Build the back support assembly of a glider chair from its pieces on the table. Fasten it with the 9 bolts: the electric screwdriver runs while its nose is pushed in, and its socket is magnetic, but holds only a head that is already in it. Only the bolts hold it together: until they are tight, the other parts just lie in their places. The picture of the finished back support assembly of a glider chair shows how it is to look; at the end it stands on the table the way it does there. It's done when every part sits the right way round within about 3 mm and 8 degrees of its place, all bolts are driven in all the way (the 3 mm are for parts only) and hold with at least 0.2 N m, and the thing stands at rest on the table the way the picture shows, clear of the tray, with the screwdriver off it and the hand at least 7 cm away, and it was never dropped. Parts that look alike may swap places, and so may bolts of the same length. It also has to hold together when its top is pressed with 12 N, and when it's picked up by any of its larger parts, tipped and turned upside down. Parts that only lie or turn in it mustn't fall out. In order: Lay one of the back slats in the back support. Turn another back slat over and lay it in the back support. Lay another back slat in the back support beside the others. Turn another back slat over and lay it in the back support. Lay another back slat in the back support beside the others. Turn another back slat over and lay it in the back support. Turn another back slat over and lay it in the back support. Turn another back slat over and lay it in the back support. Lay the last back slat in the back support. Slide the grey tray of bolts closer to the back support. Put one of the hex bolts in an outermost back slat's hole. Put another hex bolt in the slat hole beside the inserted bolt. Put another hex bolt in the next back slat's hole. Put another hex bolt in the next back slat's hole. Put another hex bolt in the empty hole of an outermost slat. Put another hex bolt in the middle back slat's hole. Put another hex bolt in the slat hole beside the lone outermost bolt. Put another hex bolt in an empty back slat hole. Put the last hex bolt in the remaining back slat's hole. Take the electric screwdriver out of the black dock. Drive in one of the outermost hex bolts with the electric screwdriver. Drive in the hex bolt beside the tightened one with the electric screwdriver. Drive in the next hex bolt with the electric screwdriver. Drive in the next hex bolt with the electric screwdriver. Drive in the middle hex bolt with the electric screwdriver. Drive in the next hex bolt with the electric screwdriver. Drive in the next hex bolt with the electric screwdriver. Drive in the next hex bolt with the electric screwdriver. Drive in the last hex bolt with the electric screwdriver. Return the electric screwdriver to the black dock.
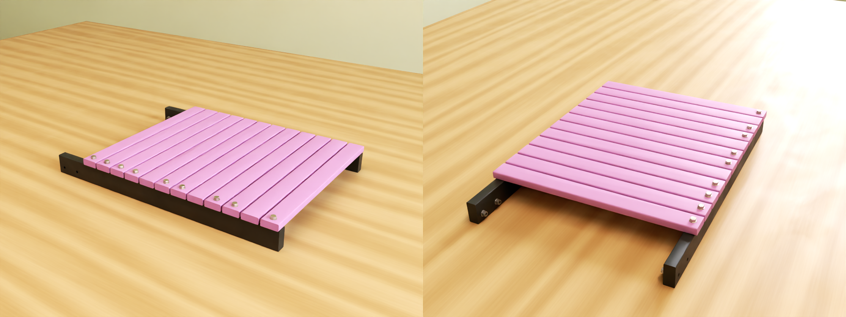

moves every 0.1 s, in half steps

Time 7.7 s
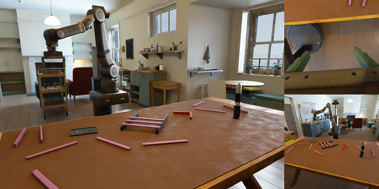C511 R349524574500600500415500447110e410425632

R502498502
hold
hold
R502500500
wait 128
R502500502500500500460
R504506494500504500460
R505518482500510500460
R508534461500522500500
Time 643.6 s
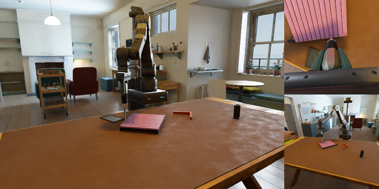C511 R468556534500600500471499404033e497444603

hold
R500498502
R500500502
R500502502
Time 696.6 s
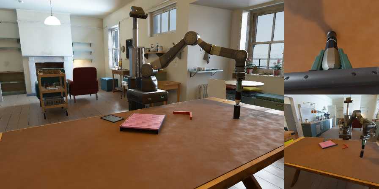C511 R654561570500600499471499404033e587469625

R498504500
R498502500
R496502500
R496502502
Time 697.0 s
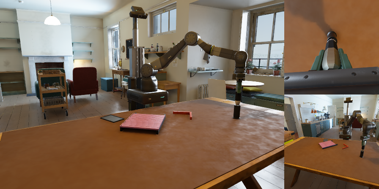C511 R654563570500600499471499404033e588469625

R496504502
R498504500
R498504500
R498504502
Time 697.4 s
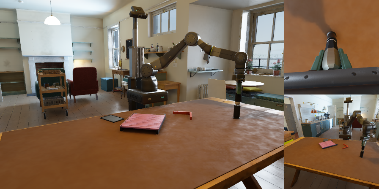C511 R654564570500600499471499404033e588470625

R498502502
hold
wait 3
R498500504502500498523
hold
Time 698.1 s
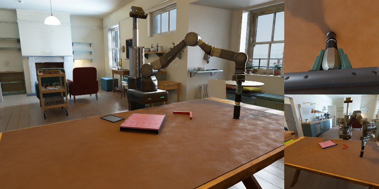C511 R654565570500600499471499404033e588470625

hold
hold
hold
hold
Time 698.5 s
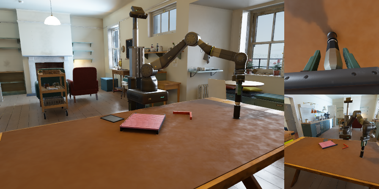C511 R654565570500600499471499404056e588470625

hold
R498488500
R498474500
R498452500
